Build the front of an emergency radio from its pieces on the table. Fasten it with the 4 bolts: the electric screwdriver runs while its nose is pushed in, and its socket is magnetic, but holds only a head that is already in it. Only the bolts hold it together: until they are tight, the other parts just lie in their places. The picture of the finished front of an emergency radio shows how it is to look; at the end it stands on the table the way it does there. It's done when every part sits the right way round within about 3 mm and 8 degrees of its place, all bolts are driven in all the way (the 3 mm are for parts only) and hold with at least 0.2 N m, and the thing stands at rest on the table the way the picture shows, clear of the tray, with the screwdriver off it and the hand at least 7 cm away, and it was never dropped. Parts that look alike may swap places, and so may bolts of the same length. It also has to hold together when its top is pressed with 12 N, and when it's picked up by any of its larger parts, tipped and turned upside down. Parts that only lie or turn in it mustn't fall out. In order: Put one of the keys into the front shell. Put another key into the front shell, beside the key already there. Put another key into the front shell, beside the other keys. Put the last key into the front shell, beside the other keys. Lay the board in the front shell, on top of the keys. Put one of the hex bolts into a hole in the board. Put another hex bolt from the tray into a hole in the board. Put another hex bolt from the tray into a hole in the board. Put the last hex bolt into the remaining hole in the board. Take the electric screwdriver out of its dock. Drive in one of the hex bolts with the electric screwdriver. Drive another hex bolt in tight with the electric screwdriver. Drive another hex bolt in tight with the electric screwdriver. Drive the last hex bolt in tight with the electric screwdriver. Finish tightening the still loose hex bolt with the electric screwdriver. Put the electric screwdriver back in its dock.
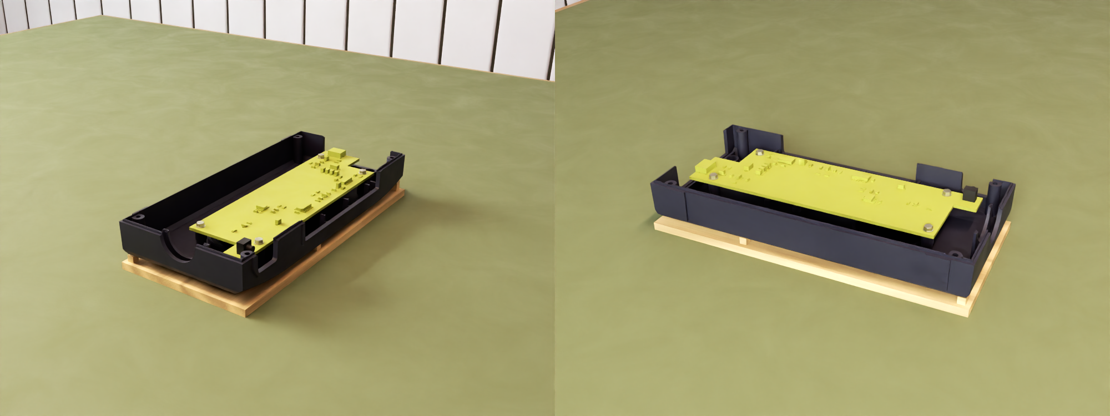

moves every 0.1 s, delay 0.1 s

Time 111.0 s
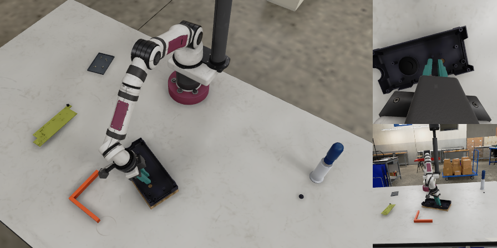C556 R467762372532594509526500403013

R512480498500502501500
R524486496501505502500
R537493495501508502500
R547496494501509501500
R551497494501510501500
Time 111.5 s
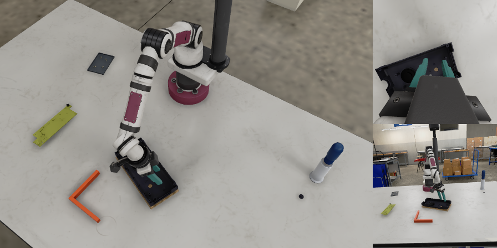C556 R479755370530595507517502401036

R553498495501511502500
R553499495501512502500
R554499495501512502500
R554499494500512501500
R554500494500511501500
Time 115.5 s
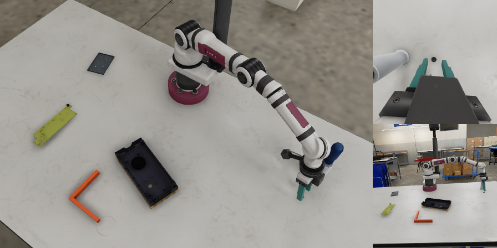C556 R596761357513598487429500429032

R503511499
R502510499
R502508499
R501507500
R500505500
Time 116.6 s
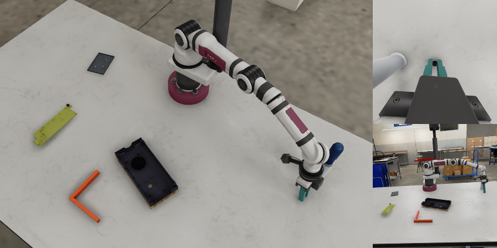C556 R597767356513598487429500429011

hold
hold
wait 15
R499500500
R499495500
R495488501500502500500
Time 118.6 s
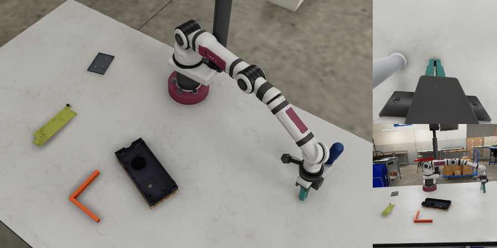C556 R597767356513598487429500429005

R489484501501504500500
R479487502502507500500
R467493503502511501500
R456496504502515501500
R449496504502517501500
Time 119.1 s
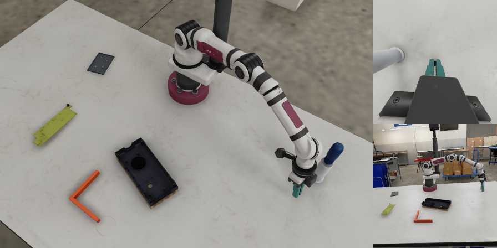C556 R588761357512598487422501437005

R447496504503518502500
R446497503503519502500
R446496503503520502500
R446494503503521502500
R447494503502522502500
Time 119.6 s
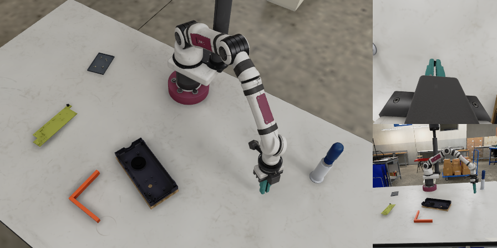C556 R559759358507599487406502467005

R446495503502522502500
R446495502502522502500
R446495501501523502500
R446495503501523502500
R446495506501523502500
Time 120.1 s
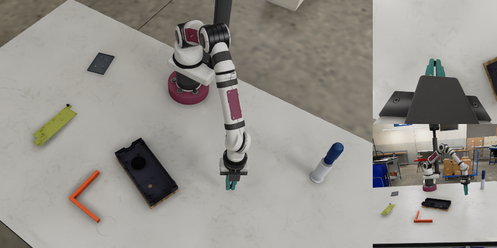C556 R527756359500599488401501511005

R445496506501524503500
R445497504500524503500
R445499503500524503500
R445499503499525502500
R445500503499526503500
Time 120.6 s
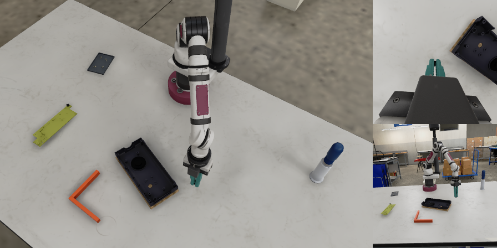C556 R500754362493599490413499548005

R445501503498527503500
R447502503498527503500
R450502503498525503500
R459505503498520503500
R471509503498515502500
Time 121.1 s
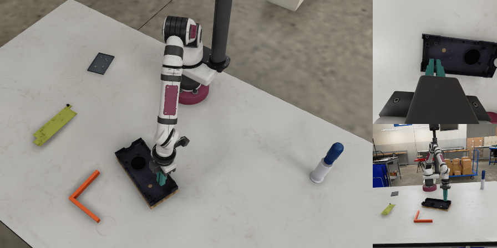C556 R469755365485599492448499585005

R482512502499509501500
R491512501499504501500
R497510500
hold
R500501500
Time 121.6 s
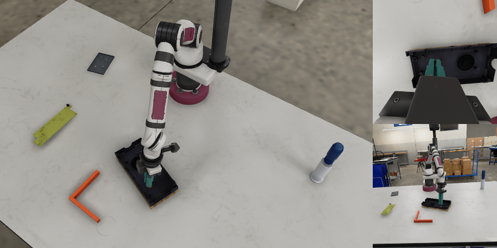C556 R463761366483598492458500591005

hold
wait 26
R500502500
R500507499
R500513499
R500513499
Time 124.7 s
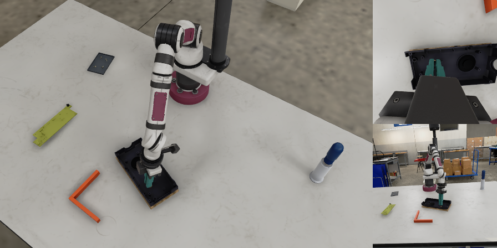C556 R463762366483598492458500591005

hold
hold
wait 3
R500500500
R500499500500500500514
R500498500500500500509
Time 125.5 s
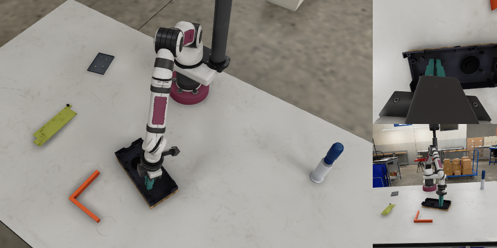C556 R463765366483598492458500591005

hold
hold
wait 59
R500498500
R500493500
R499486501500500500540
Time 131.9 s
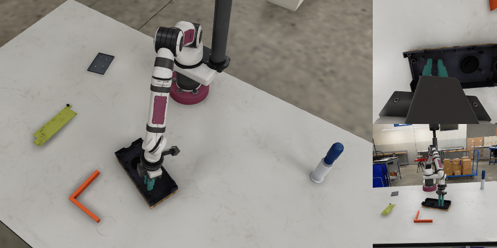C556 R463764366483598492458500591014

R496479504500500500540
R490479508500499500540
R482487513501498500540
R473494519501497500540
R465496526501496500536
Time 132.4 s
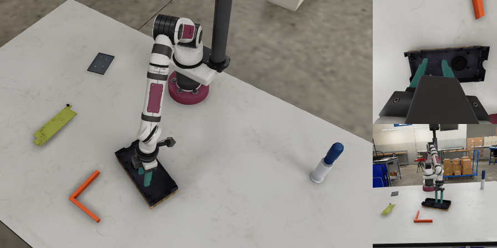C556 R458755369483598492456500590044

R460496530501496499500
R458496532502495499500
R457497533502494500500
R457497533502494500500
R458498532502494500500
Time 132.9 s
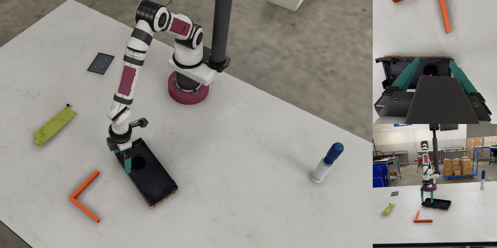C556 R435753386486599491447500585080

R458500531501494500500
R457502531501493500500
R457502532502493501500
R458502532502493501500
R458503533502493500500
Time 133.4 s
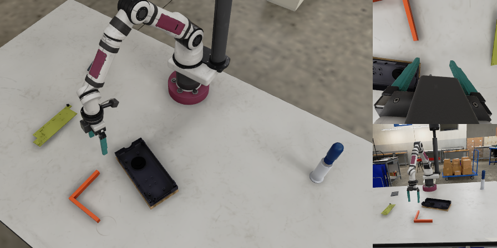C556 R415753401489599491438500579080

R457504534502493500500
R457503533501492500500
R457503533501492500500
R458502533502492500500
R459502532502491500500
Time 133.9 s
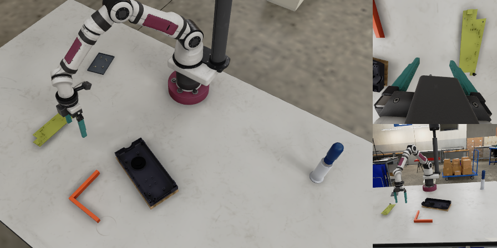C556 R393755418492599491427500569080

R460504530501491500500
R464505526501492500500
R472506520501494501500
R481507513501496501500
R490510506
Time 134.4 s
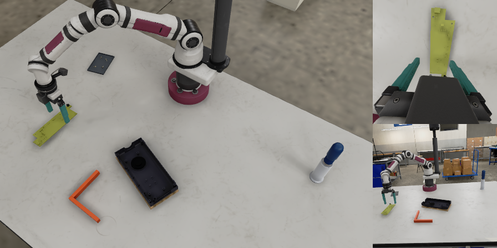C556 R374757432495599491418501557080

R496511502
hold
hold
R500500500
hold
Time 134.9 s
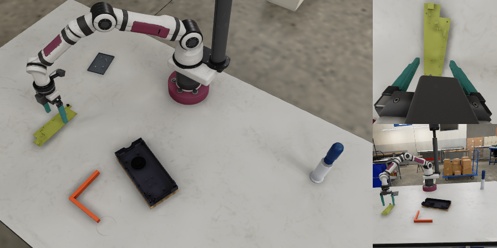C556 R371761433494599492417500556080

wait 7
R500507500
R501516500500499500500
R502520500500499501500
R501514500
hold
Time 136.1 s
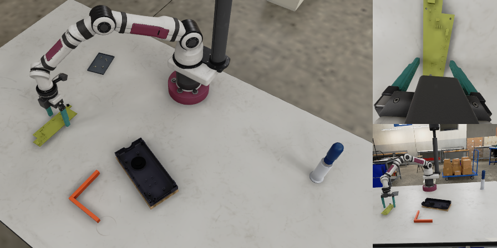C556 R372767433494599492417499555080

hold
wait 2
R500500500500500500460
R500500500500500500460
R500500500500500500460
R500500500500500500460
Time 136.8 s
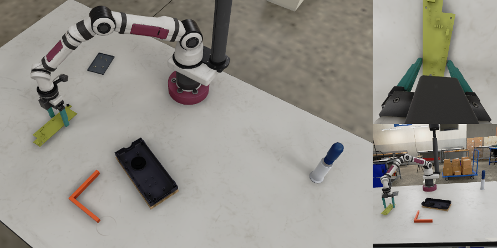C556 R372767433493599492417499555062

R500500500500500500490
R500500500500500500490
R500500500500500500490
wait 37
R500497500
R500492500
R503487499500499500500
R507484496500497500500
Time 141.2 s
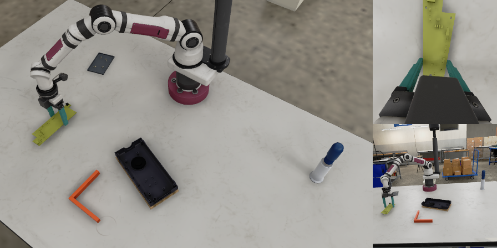C556 R372765433493599492417499555061

R515486491501495500500
R524490484501492499500
R533492479501489499500
R541492475501487499500
R545491473501485499500
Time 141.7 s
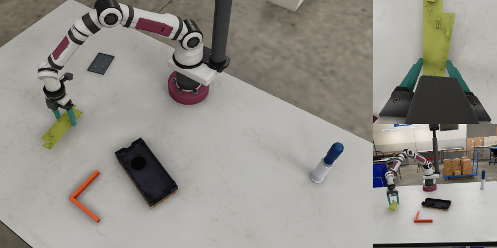C556 R384759426494600492410498543061

R545491472501483498500
R545492471501482498500
R545493471501482499500
R545493472501482499500
R545493472501482499500
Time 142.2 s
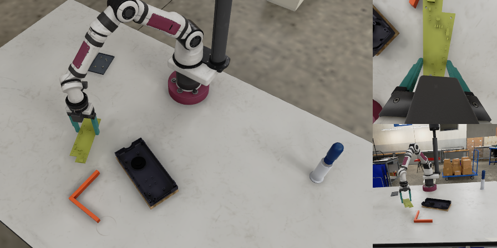C556 R409755410496600493401497512061

R545493471501481498500
R545493470501481498500
R545495469501481499500
R545497469501480499500
R544499469501479499500
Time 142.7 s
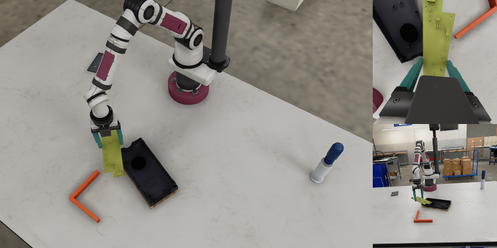C556 R437751393499600496404498474061

R543500470501480499500
R539502473501481499500
R532503478500484499500
R523507484500489499500
R514515490500493499500
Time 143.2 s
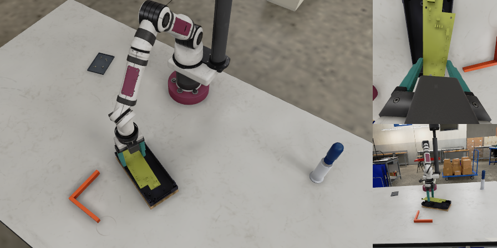C556 R455752381500600498415499447061

R508518494500496499500
R504516497
R502511499
R500506500
hold
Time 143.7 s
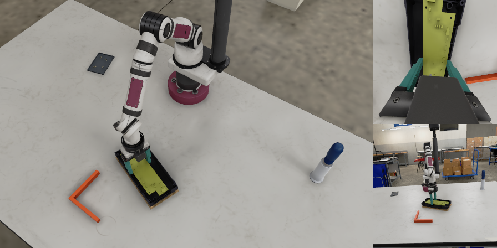C556 R458760379501600498418500443061

R500500500
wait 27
R500503500
R500506500500501500500
R500505500
hold
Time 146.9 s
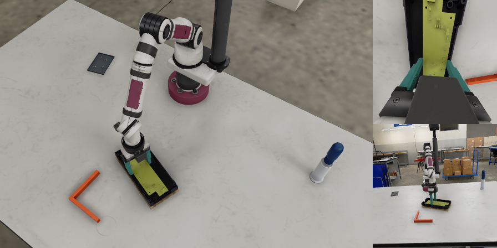C556 R458761379501600498418500443061

hold
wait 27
R500501500
hold
R500501500
R500501500
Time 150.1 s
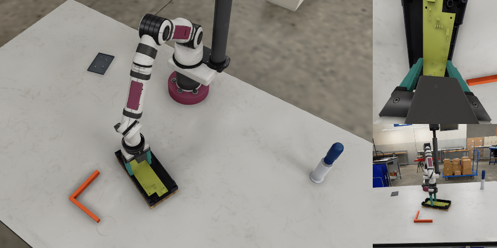C556 R458762379501600498417500444061

hold
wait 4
R500500500500500500514
R500500500500500500506
hold
hold
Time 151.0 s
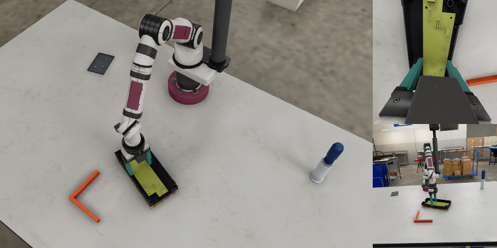C556 R458762379501600498417500444074

hold
hold
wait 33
R500497500
R500492500
R499485501500500500463
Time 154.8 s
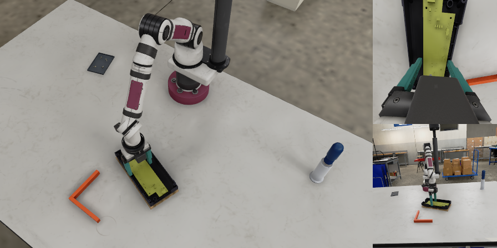C556 R458761379501600498417500444067

R498480503
R495481509500501500500
R492490519501502500500
R488497529501502500500
R484499539501503500500
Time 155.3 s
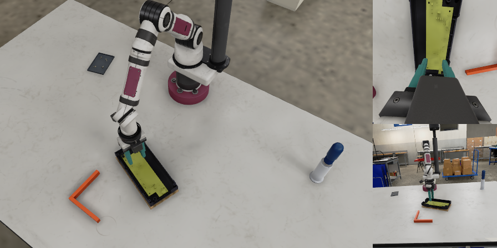C556 R456754385501600498416500445032

R481499545501504500500
R479500547501505500500
R479502548501504500500
R480503549501504500500
R480503549501505501500
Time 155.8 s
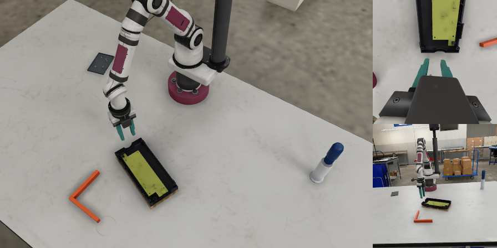C556 R445754409501600497413500451030

R480502549501505501500
R480501550502504500500
R479501549502504500500
R479503549502505501500
R478503548502505501500
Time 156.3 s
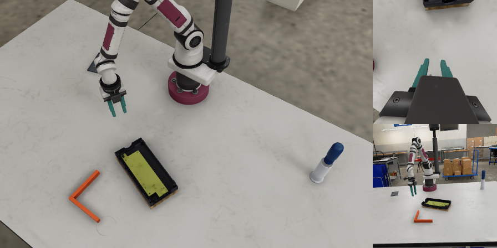C556 R434755435501600497409500459030

R478503549502505500500
R478503550502505501500
R478503549502505501500
R478501548502505501500
R479501548501505500500
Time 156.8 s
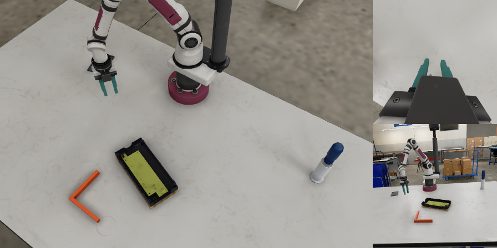C556 R420756463501600497405500469030

R479503548501505500500
R479504548502506501500
R478503548502506501500
R478502546502505501500
R480502542502505500500
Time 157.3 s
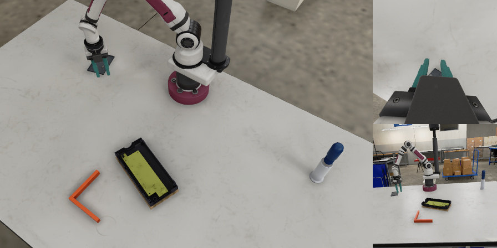C556 R409757488500600496402500478030

R485503534502504500500
R490502522501503501500
R494501512
hold
R499500501501500500500
